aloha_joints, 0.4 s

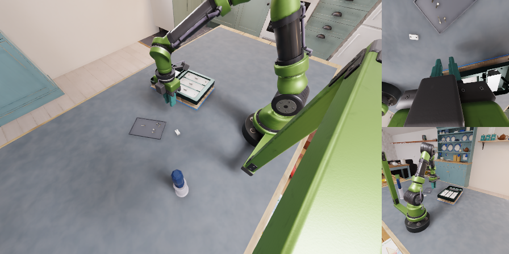R joints -5 28 29 103 -34 63 -68, 372 195 97, 1 0 -100, 100 4 0, 19. Camera 27 448 533, 36 -41 -84, -75 -67 0
[-0.090, 0.492, 0.503, 1.789, -0.592, 1.092, -1.183, 0.20]

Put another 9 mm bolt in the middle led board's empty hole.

[-0.319, 0.509, 0.409, 1.777, -0.543, 1.056, -0.542, 0.17]
